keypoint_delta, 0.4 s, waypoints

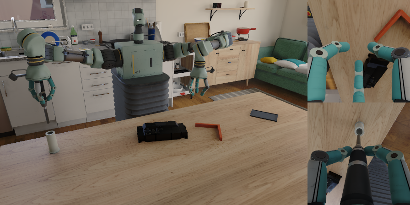R -467 362 847, -1 100 -2, -25 2 97, 23, tips 0 -22 146, 18 9 145, -15 8 144. L 242 454 1146, 0 100 0, 81 0 -59, 40, tips 0 28 147, 24 -14 146, -24 -14 147. Base. Camera 625, 0 41 91, 100 1 0

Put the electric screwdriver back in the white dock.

R497590498497500516504499487t502523488i476479481m515489490 L500500500496500503503500498t500501500i500500500m500500500 B500500500
